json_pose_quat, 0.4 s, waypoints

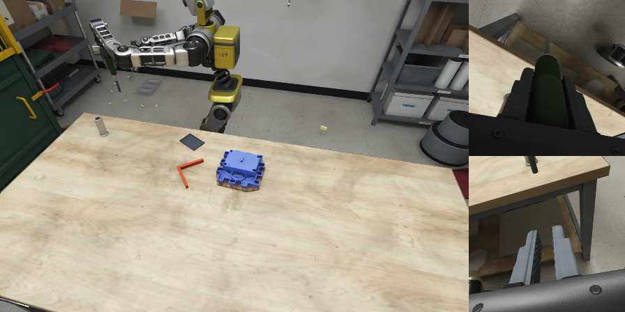R 538 -38 148, 9 89 -45, 100 -10 0, 14. L 546 159 269, -1 1 -100, -96 -30 0, 30. Base. Camera -389 1404 983, 14 -69 -71, -98 -20 0
{"right": {"position": [0.538, -0.038, 0.148], "rotation": [0.355, -0.631, -0.571, -0.388], "gripper": 0.014}, "left": {"position": [0.546, 0.159, 0.269], "rotation": [0.002, -0.805, 0.593, 0.005], "gripper": 0.030}, "base": [0.000, 0.000, 0.000]}

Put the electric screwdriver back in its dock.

{"right": {"position": [0.537, -0.038, 0.149], "rotation": [0.354, -0.631, -0.571, -0.389]}, "left": {"position": [0.545, 0.159, 0.270], "rotation": [0.003, -0.805, 0.593, 0.004], "gripper": 0.000}, "base": [-0.001, 0.000, 0.000]}
